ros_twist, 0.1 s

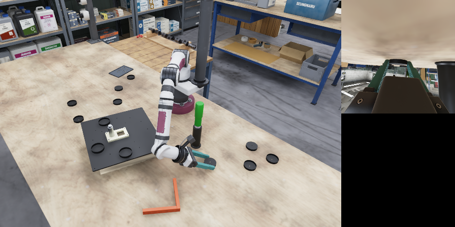R 206 394 15, -75 39 -53, -46 -89 0, 51. Camera 798 796 810, -54 -58 -61, -74 67 1

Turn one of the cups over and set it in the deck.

twist: {linear: {x: -0.002, y: 0.008, z: 0.064}, angular: {x: -0.13, y: -0.22, z: 0.00}}
gripper: {position: 0.046}
